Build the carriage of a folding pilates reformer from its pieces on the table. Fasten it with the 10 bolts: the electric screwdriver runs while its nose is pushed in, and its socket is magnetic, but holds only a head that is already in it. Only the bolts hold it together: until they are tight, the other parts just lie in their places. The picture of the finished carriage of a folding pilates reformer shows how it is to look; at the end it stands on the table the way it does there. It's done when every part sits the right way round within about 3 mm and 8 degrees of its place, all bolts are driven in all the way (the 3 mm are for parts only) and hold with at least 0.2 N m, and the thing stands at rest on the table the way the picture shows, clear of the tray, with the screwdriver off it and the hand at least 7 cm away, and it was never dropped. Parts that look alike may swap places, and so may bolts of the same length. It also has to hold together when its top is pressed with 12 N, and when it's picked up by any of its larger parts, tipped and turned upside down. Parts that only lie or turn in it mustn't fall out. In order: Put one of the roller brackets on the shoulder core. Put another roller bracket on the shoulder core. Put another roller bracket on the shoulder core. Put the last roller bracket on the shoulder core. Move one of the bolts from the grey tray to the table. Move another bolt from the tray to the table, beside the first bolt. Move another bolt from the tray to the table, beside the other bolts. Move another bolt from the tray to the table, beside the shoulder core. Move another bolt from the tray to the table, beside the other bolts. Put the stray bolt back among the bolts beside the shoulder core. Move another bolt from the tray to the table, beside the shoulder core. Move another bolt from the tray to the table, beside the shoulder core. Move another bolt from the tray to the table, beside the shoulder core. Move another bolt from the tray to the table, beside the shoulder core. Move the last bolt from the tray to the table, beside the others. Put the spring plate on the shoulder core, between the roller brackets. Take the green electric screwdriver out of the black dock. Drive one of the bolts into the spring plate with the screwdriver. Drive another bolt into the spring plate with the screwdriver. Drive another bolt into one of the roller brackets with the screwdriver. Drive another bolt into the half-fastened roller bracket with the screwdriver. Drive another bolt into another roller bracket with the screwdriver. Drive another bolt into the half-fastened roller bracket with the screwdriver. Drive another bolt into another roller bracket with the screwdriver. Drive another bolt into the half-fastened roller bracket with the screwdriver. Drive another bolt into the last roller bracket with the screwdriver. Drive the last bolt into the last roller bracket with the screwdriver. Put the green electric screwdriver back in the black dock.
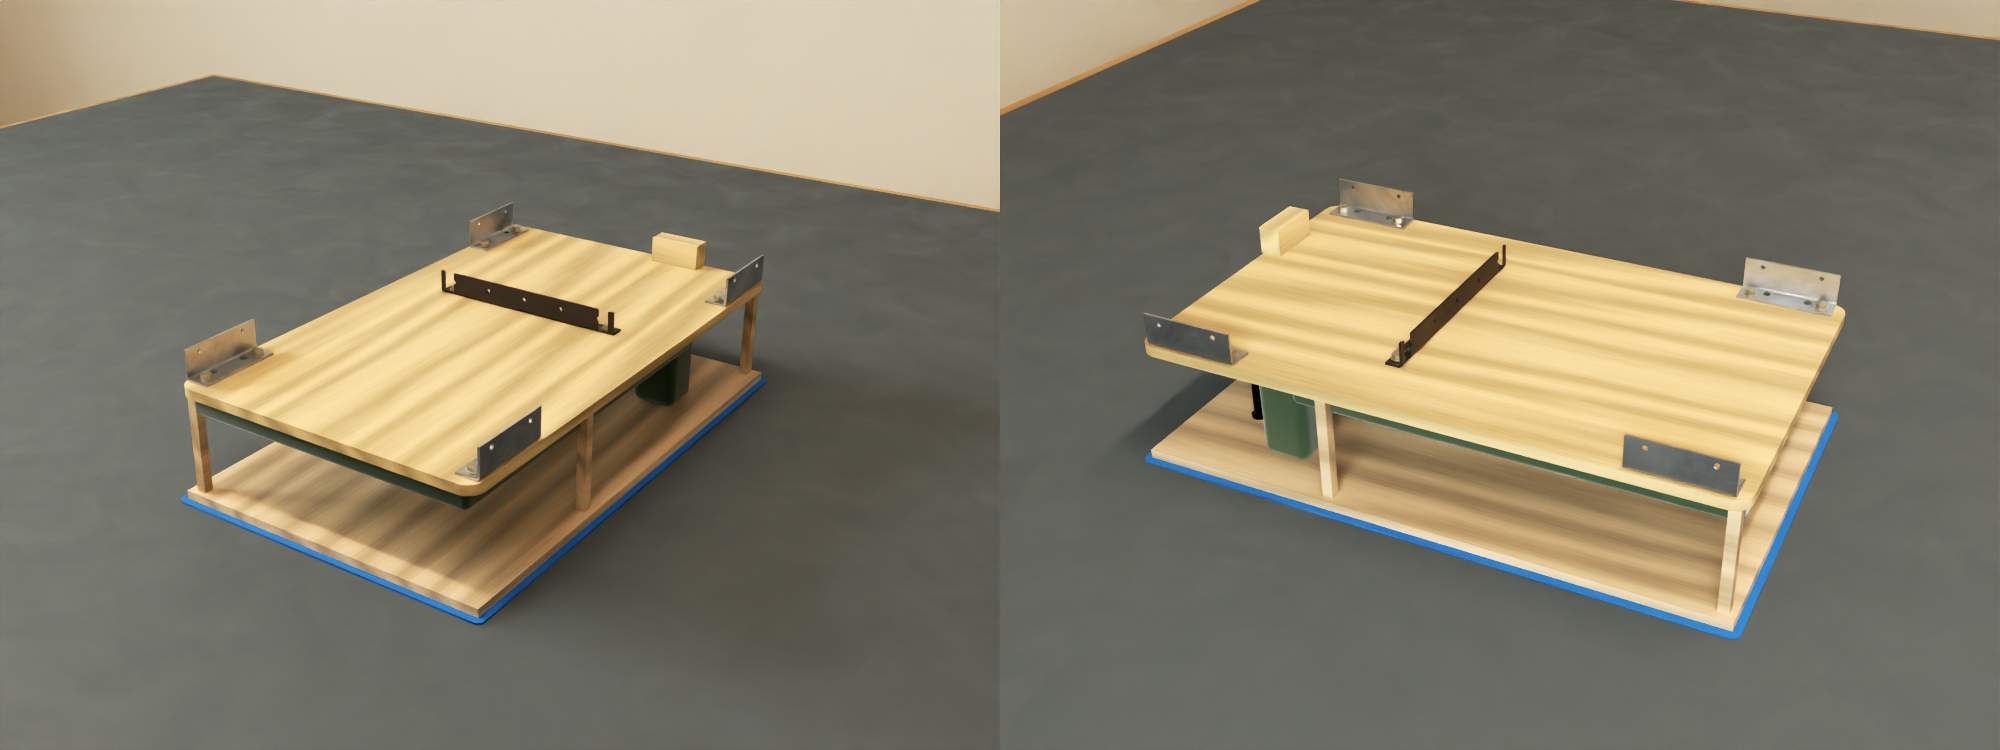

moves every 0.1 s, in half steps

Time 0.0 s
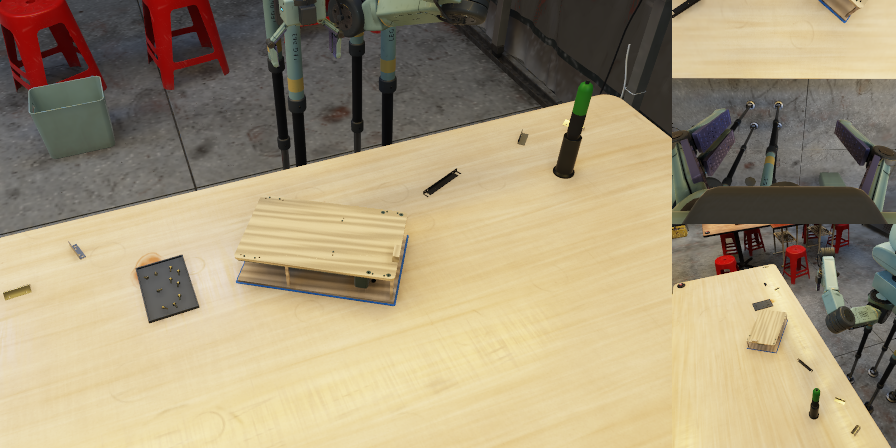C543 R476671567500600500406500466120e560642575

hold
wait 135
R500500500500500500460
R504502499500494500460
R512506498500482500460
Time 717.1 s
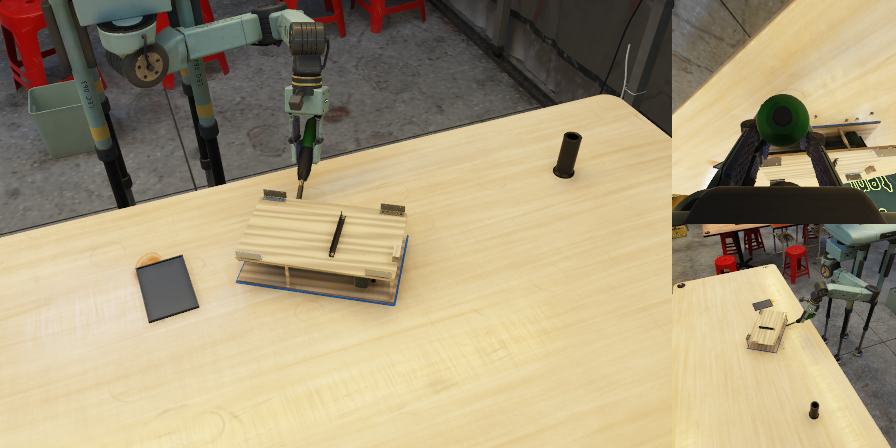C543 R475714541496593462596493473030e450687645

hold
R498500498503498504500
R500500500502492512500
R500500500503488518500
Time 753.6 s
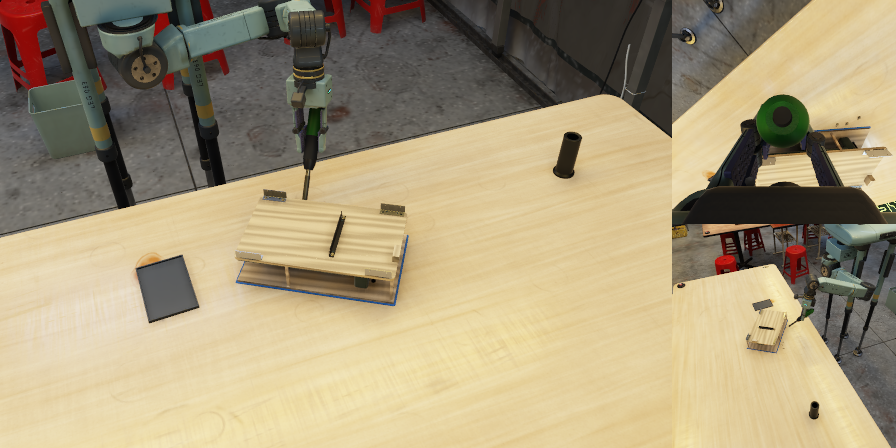C543 R478706540500598482596495472030e458677634

R509514505483526481500
R509518507475536474500
R512520508472544464500
R513520506470548456500
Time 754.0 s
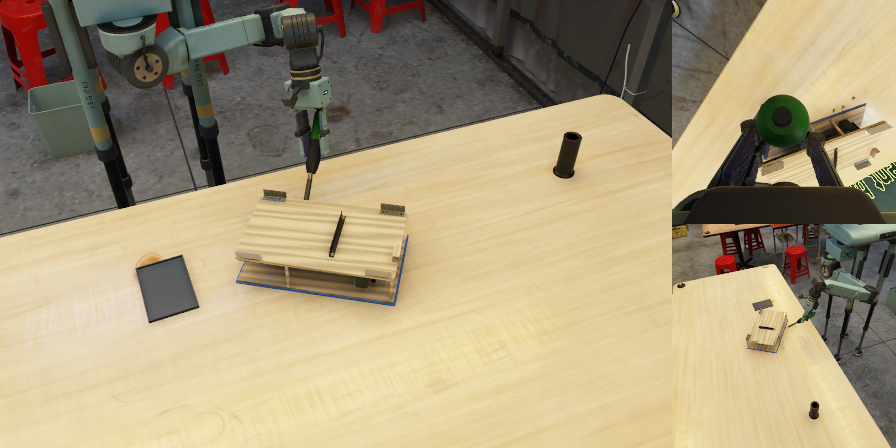C543 R480710542511593466584473453030e452688643

R510518500472546454500
R508514499477540457500
R503510495484528466500
R501506496490518475500
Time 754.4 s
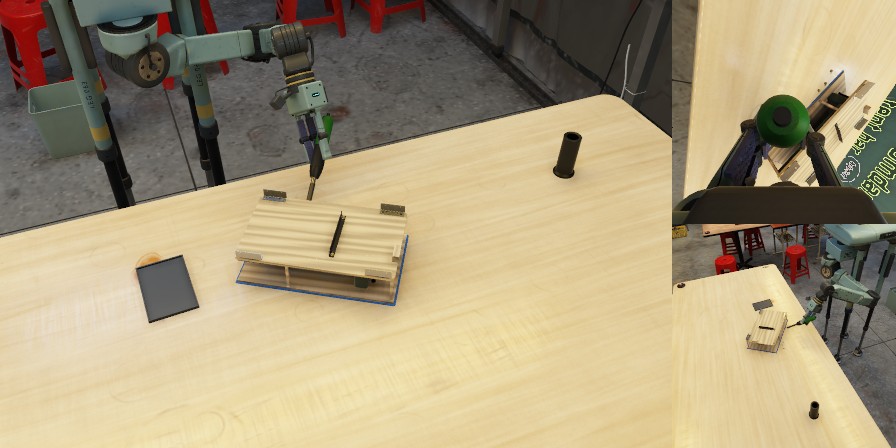C543 R482713541525580446555442440030e442704652

R499504494494510487500
R499502494
R499502494500500502500
R499502496501496508500
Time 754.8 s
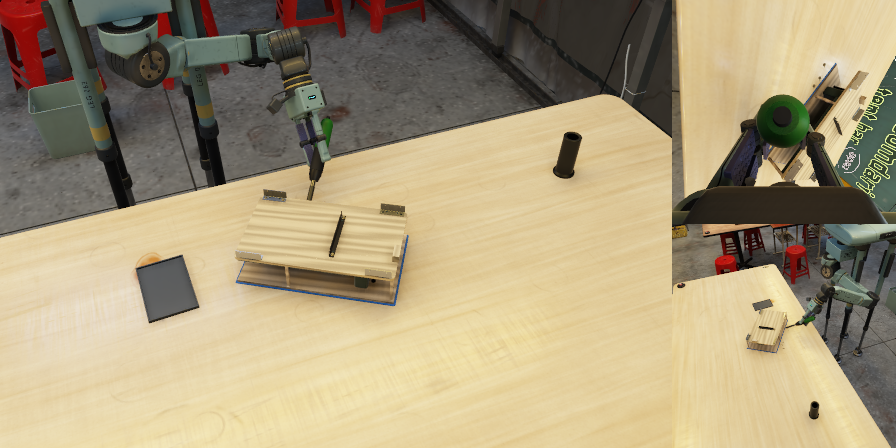C543 R482714540527577442549437440030e440707652

R502502498503490516500
R504502497504486524500
R504504499508480533500
R502504500509474541500
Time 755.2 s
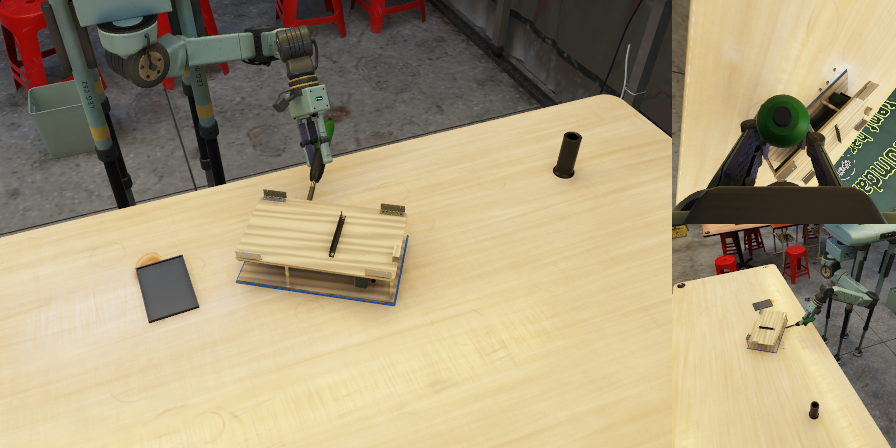C543 R483715540519582446564448443030e444703649

R500504500511470543500
R498502500511470543500
R498500498513470542500
R496498499515470542500
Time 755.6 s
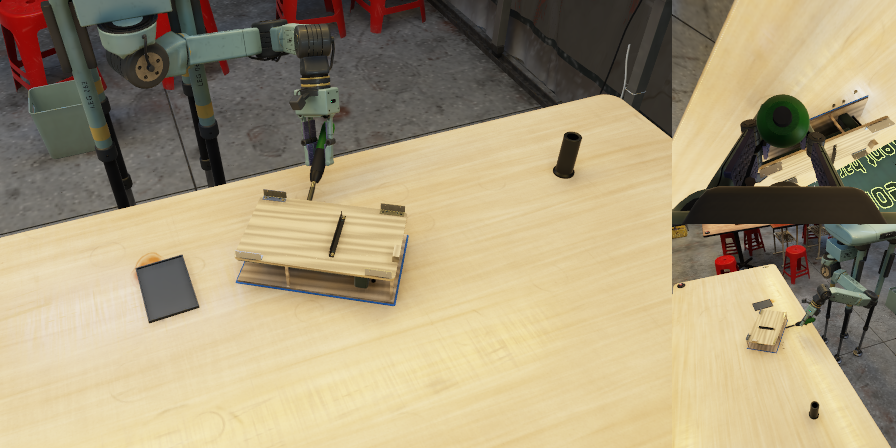C543 R483715540502590456587476456030e450697644

R495496497516470536500
R495494495516472532500
R497494496512480524500
R499496496509486517500
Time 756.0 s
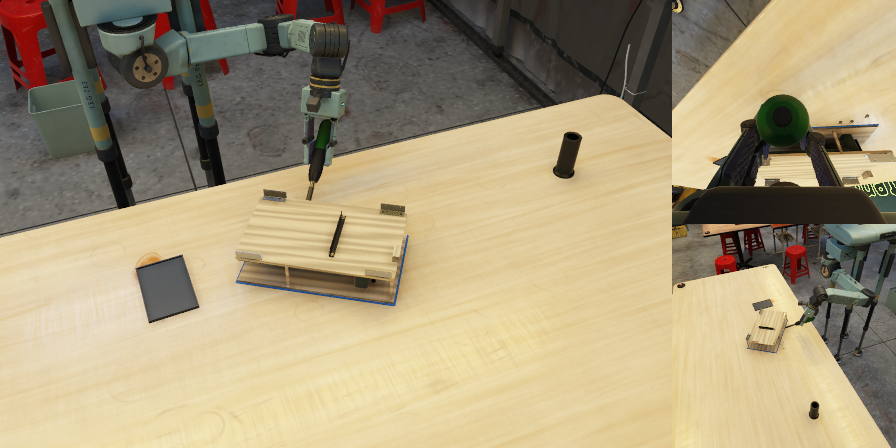C543 R482714539488593464596502472030e455691638

R499498496
R499498496502498500500
R500498498499504492500
R500500498496510487500
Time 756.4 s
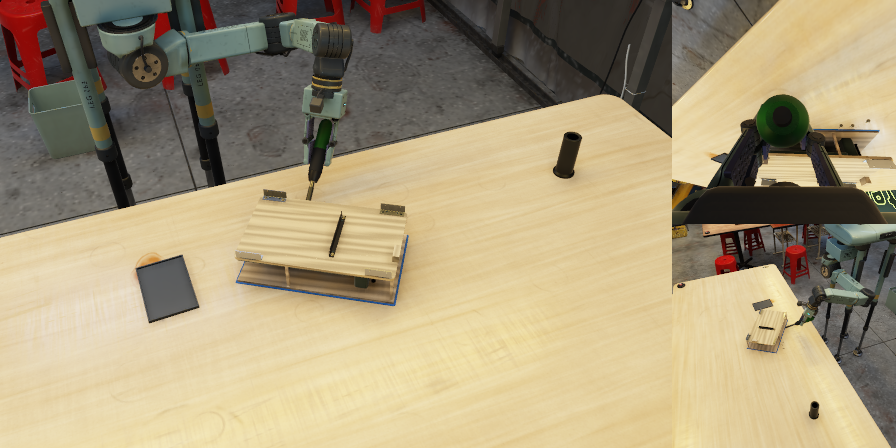C543 R482714539487593466596504474030e455690637

R500500498492514479500
R500500498489518473500
R500500498491522469500
R500500498491522469500
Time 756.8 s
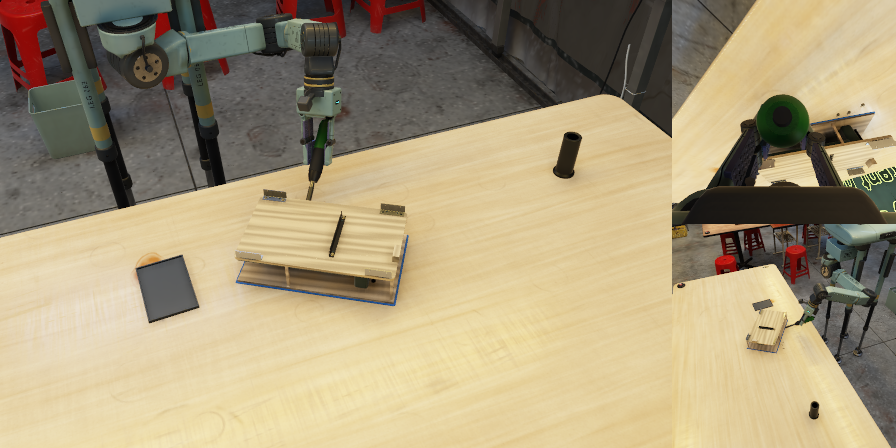C543 R482714539498592462591486462030e453692640

R500500500491520471500
R500498500494516477500
R499494504500508486500
R495490507506498497500
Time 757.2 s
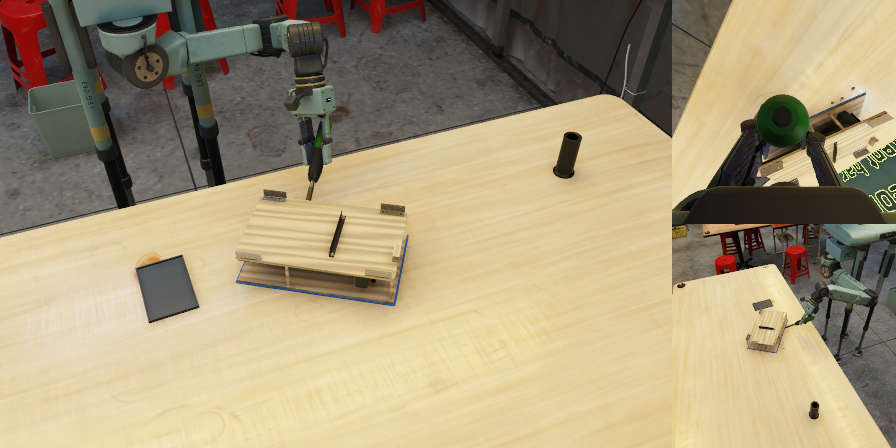C543 R481714539509590458583470453030e450694644

R491480510516486509500
R487472506523476518500
R487468504526472522500
R484470503526472520500
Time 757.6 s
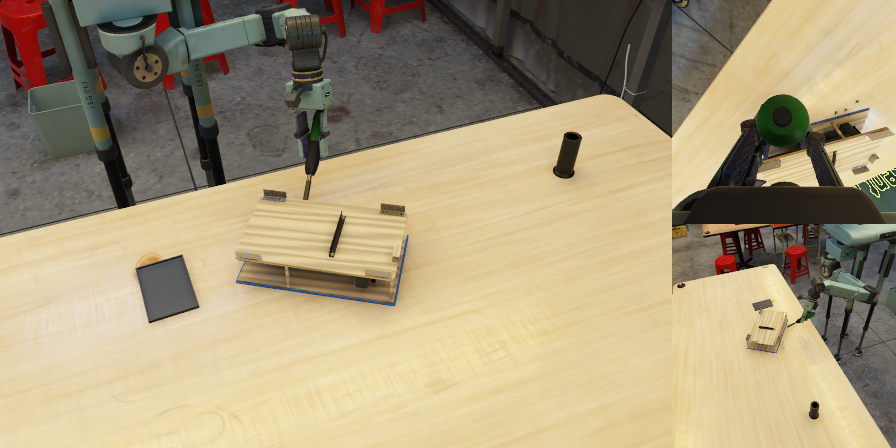C543 R479709541504596472591485462030e455683639

R488476500521476515500
R492484499516484509500e510456478
R496490501507492505500
hold
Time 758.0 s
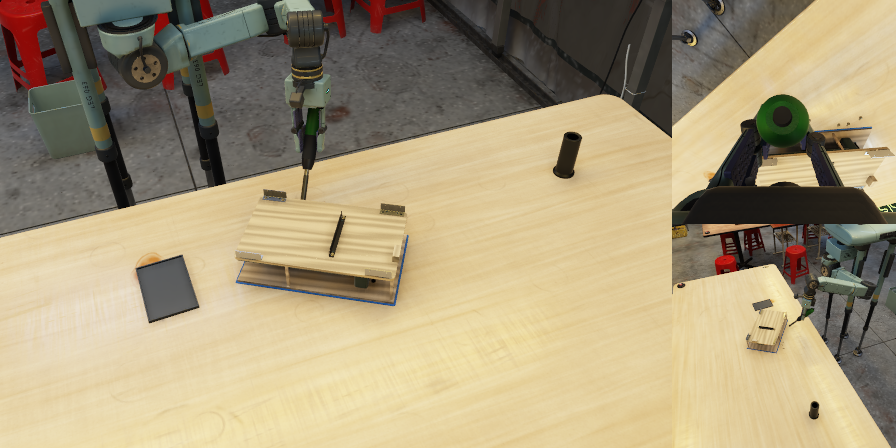C543 R477706541499599483596496473030e457675634

hold
hold
hold
hold
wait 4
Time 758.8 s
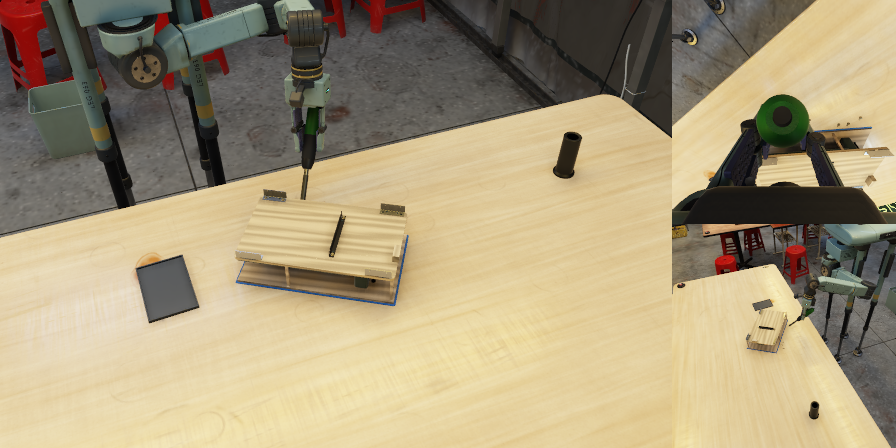C543 R477705541500599483596496473030e457675634

hold
hold
hold
hold
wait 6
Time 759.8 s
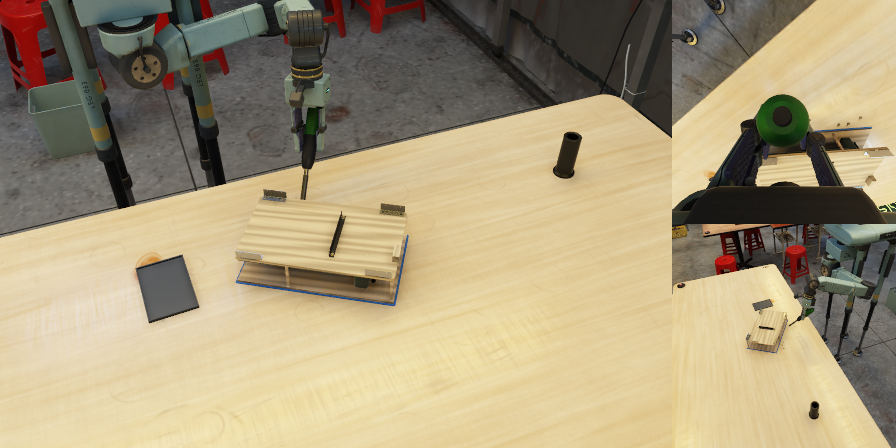C543 R477705541500599483596496473030e457675634

hold
hold
hold
hold
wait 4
